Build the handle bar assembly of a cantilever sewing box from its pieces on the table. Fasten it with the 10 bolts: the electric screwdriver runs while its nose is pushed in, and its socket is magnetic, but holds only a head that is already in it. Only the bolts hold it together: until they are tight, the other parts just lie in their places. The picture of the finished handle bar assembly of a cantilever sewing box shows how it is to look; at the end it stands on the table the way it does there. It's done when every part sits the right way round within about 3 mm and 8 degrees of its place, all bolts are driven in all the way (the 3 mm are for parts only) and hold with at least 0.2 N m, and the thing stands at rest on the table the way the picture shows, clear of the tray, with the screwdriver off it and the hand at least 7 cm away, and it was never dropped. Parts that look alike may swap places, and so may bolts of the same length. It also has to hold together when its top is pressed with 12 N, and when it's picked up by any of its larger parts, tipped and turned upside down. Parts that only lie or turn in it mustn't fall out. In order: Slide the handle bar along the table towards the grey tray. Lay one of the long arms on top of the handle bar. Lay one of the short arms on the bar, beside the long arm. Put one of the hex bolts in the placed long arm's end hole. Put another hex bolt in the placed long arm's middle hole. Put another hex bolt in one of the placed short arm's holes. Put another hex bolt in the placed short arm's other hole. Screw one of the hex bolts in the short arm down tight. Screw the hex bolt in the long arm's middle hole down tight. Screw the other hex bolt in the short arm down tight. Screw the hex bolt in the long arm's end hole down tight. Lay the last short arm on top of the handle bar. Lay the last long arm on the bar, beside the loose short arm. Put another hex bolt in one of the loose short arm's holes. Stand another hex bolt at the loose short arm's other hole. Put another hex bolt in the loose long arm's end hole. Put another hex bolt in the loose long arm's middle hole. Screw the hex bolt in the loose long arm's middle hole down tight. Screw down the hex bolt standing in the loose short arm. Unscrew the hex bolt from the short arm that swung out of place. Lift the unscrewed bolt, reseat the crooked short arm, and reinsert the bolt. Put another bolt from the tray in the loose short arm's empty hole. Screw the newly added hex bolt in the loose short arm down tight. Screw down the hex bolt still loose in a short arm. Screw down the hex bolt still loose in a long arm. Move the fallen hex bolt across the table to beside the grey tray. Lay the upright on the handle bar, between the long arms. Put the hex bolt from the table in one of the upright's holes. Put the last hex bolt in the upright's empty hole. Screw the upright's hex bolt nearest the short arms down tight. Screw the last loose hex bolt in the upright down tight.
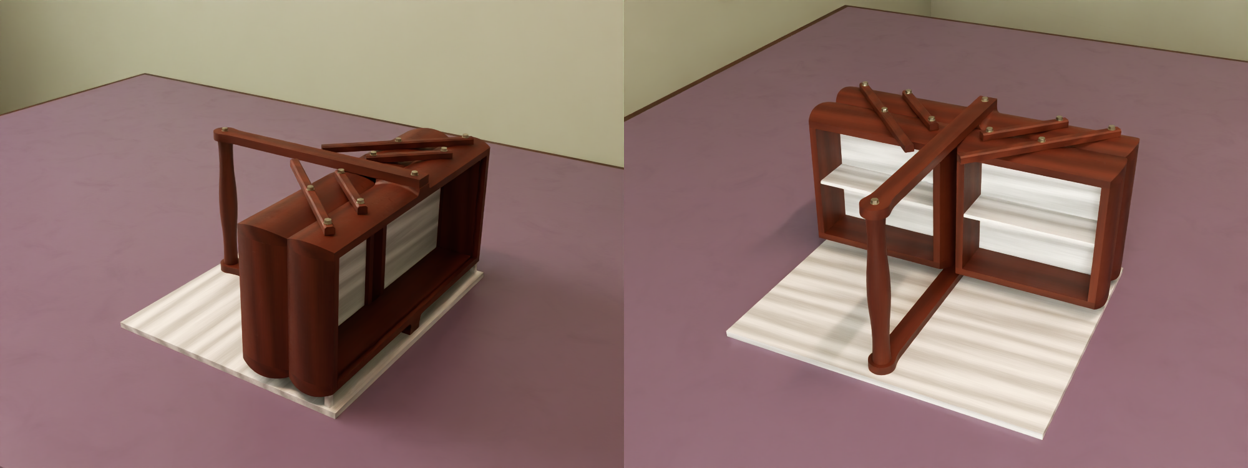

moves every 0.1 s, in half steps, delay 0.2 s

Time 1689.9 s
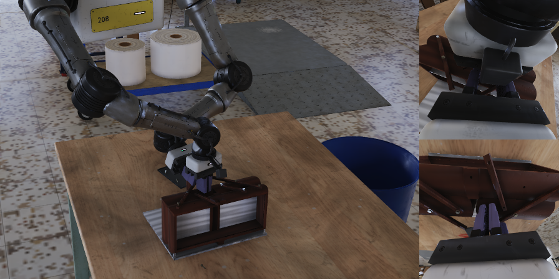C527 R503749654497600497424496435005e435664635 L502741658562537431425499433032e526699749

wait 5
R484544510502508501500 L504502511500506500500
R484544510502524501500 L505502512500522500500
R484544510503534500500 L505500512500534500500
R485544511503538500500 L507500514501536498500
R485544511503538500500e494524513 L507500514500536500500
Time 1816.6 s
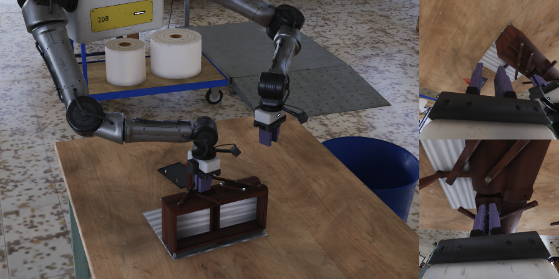C527 R504749653502600497559497419006e423691654 L551722684500600504440503420026e567656761

R501500498498422499500
R501500498500390500500e505472464
R501500498500382500500
R501500498501380498500
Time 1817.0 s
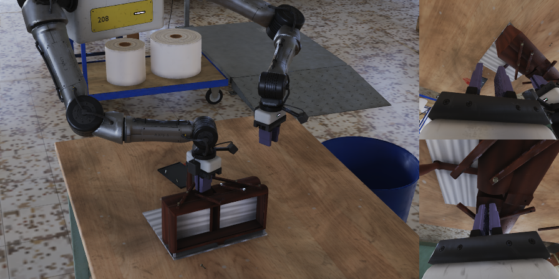C527 R505749653503600497590496457006e424687650 L551722684500600503440503420026e567656761

R501500498500380500500e510468471
R501500498500380500500
R500500500500380500500
R500500500500380500500
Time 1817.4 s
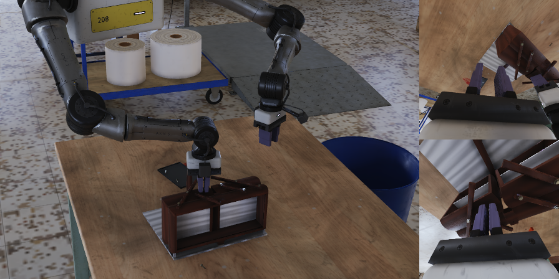C527 R506749655504600501594496533006e426681644 L551722684500600503440503420026e567656761

R500500500500382500500e513468479
R500500500500382500500
R501500498500380500500
R500500500500380500500
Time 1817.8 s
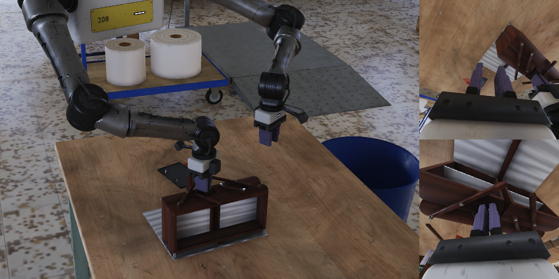C527 R506749656502600504533496594006e429675639 L551722684500600503440503420026e567656761

R500500500500382500500e513472485
R500500500500382500500
R500500500500380500500
R500500500498380499500
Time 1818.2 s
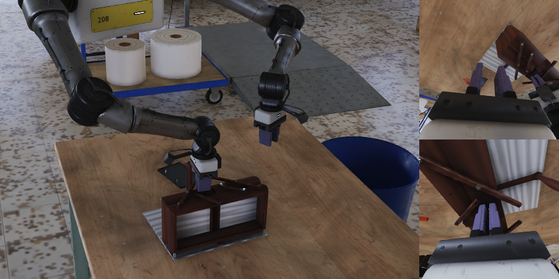C527 R504749657498600504447496585006e431669636 L551722684500600504440503420026e567656761

R500500500500380500500e514474491
R501500498500382500500
R501500498500382500500
R500500500498380499500
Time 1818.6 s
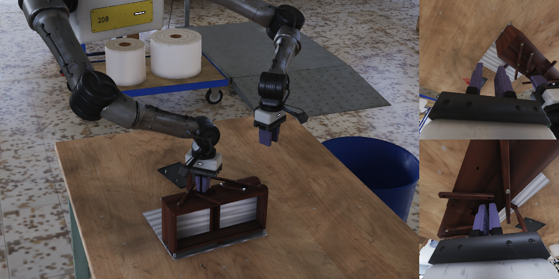C527 R503749656496600501400496500006e434665635 L551722684500600503440503420026e567656761

R500500500500380500500e513478498
R500500500500382500500
R500500500500382500500
R502500501501380498500e513482498
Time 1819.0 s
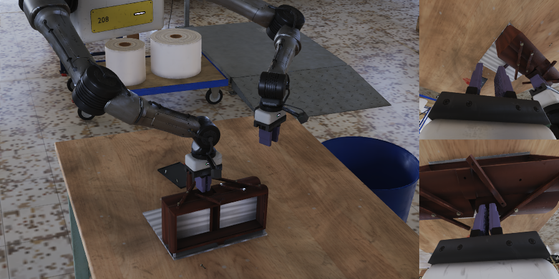C527 R502749655497600498429496429006e437660634 L551722684500600503440503420026e567656761

R502500501500380500514
R502500501500442500504
R502500501500540500500
R502500501501602498500e492512501
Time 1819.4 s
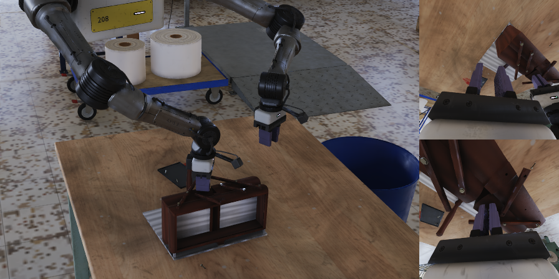C527 R503749653500600496506496400006e439657634 L551722683500600503440503420026e567656761

R502500501501620498500
R501500498500620500500
R498502499500618500500
R498502499500618500500e490516502
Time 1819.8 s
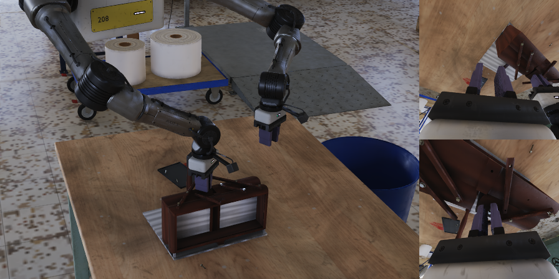C527 R503749655497600498430496428010e436661634 L551722684500600503440503420026e567656761

R498500499500620500500
R500498500500620500500
R499500502500620500500
R500500503500620500500e491520508
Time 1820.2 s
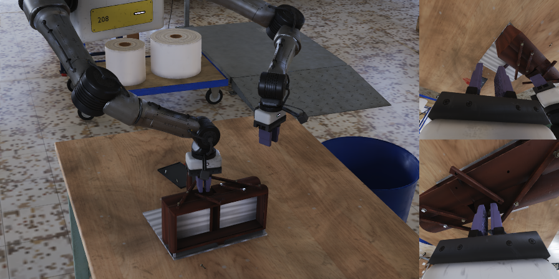C527 R503749656497600501400497498010e434665635 L551722684500600503440503420026e567656761

R500500500500618500500
R501500498500618500500
R500502500500620500500
R499502502500620500500e489524509
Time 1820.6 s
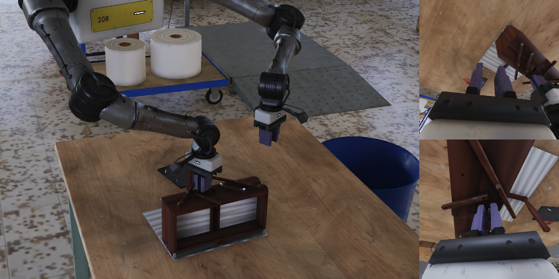C527 R504749657498600503436496577010e431670637 L551722684500600503440503420026e567656761

R500500500500618500500
R501500498500618500500
R500500500500620500500
R499500502500620500500e490524518
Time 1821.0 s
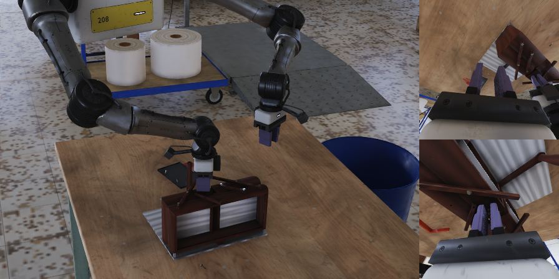C527 R506749657502600504520496598010e428676640 L551722683500600503440503420026e567656761

R500500500500620500500
R501500498500618500500
R500502500500618500500e489528522
R500500500500620500500
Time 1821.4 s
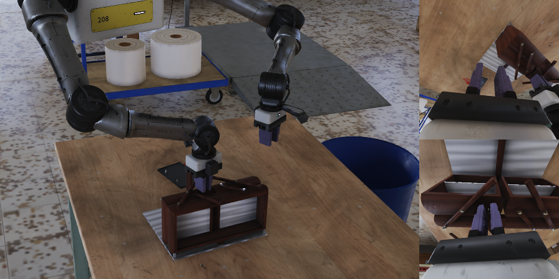C527 R506749655504600501589496545010e426682644 L551722683500600503440503420026e567656761

R500500500500618500490
R499500502500618500500e490526529
R499500502498618499500
R500500500497588500500
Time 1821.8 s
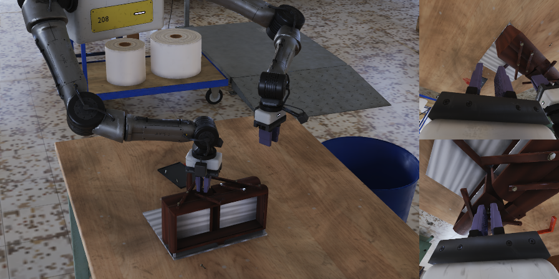C527 R505749653504600499591496458010e424688650 L551722684500600503440503420026e567656761

R500500500500540500500
R501500498500510500500
hold
hold
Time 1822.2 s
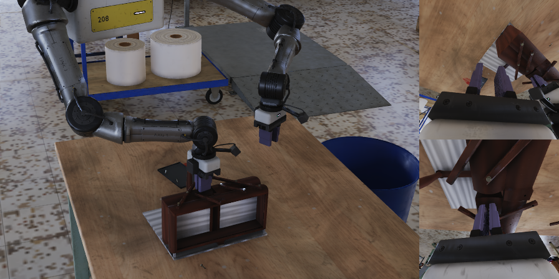C527 R504749653502600497558496419006e423691654 L551722684500600503440503420026e567656761

hold
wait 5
R500500500500468500500
R500500500500420500500e504480471
R500500500500390500500
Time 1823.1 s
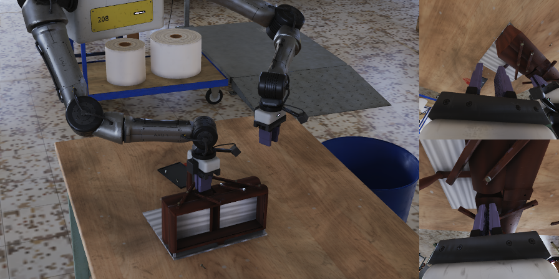C527 R504749653502600497561496421006e423690653 L551722684500600504440503420026e567656761

R500500500500382500500
R500500500500382500500e508468470
R500500500500382500500
R500500500500380500500
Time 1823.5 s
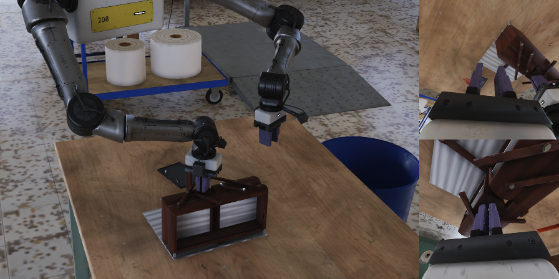C527 R506749654504600500600496500006e425684646 L551722684500600503440503420026e567656761

R500500500500380500500
R500500500500382500500e513470477
R500500500500382500500
R500500500500380500500
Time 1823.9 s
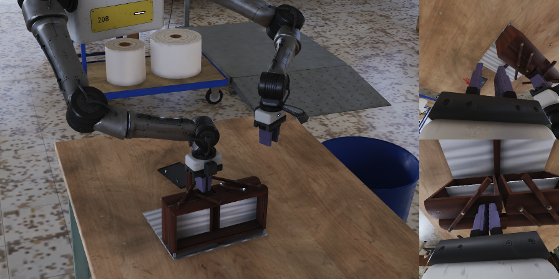C527 R506749656503600503562496578006e427678641 L551722684500600503440503420026e567656761

R500500500500380500500
R500500500500382500500e515470486
R498500499500382500500
R498500499500380500500
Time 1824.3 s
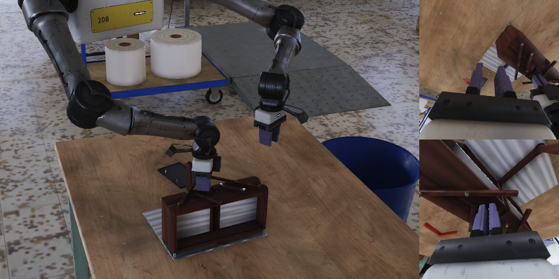C527 R505749657500600504489496599006e430672638 L551722684500600503440503420026e567656761

R498500499500380500500
R498500499500382500500e514474491
R500500497500382500500
R500500497498380499500
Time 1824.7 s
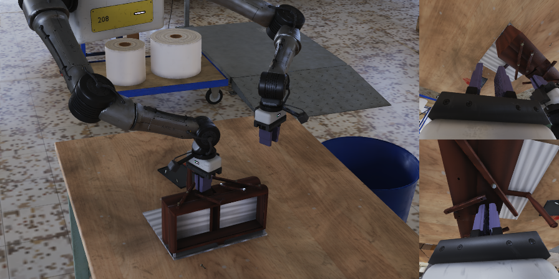C527 R503749657497600503410496544006e433667635 L551722684500600504440503420026e567656761

R500500497498380499500
R501500498500382500500e515476495
R501500498500382500500
R501500498498380499500
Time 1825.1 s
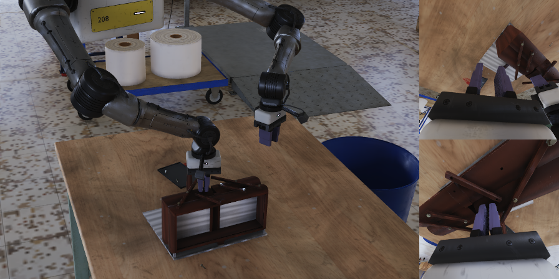C527 R502749656496600500406497467006e435662634 L551722684500600504440503420026e567656761

R501500498498380499500
R501500498500380500500e514480499
R501500498500382500515
R503500500500444500504
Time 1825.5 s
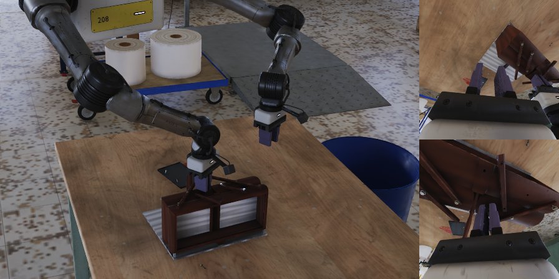C527 R503749654498600497467496406006e438658634 L551722684500600503440503420026e567656761

R503500500500540500500
R503500500500600500500
R500500500498618499500e492512501
R499500502500620500500
